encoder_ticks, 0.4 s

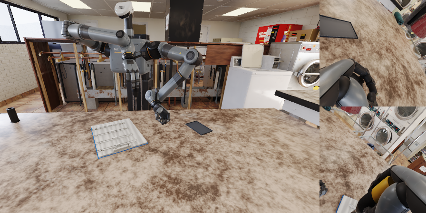R joints 105 25 -81 93 -110 63 -111, 446 208 1047, 2 4 -100, 86 51 4, 27, tips 17 27 123, 26 71 125, 6 70 124, -14 42 56. L joints 53 79 -120 127 -12 -90 -108, 437 356 846, 96 5 -29, 19 -87 46, 0, tips 18 -39 107, 24 -50 109, 6 -44 70, -13 -40 62. Torso joints 664. Base. Camera 1150 526 1245, -90 -23 -38, -26 97 2
3240,2332,1125,3112,794,2765,788,27,17,27,123,26,71,125,6,70,124,-14,42,56,2648,2942,677,3492,1914,1026,823,0,18,-39,107,24,-50,109,6,-44,70,-13,-40,62,664,0,0,2048

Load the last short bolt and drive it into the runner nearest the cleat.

3244,2324,1131,3142,793,2760,794,11,21,60,110,26,53,120,5,53,117,-13,42,56,2608,2978,630,3435,1520,1171,864,0,18,-41,106,24,-49,108,6,-44,70,-13,-40,62,662,0,0,2048
